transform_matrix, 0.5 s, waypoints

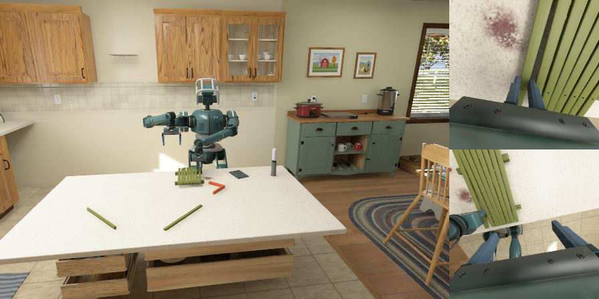R 433 -310 1011, 0 0 -100, 0 -100 0, 110. L 461 -110 802, -1 0 -100, -7 -100 0, 17. Base. Camera 2492 -236 1568, -95 15 -29, 16 99 0
right matrix: 1.000 -0.003 0.003 0.433 -0.003 -1.000 -0.003 -0.310 0.003 0.003 -1.000 1.011; gripper: 0.110
left matrix: 0.998 -0.069 -0.007 0.461 -0.069 -0.998 0.005 -0.110 -0.007 -0.004 -1.000 0.802; gripper: 0.017
base: 0.000 0.000 0.000

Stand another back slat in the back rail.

left matrix: 0.998 -0.069 -0.007 0.461 -0.069 -0.998 0.005 -0.110 -0.007 -0.004 -1.000 0.801; gripper: 0.032
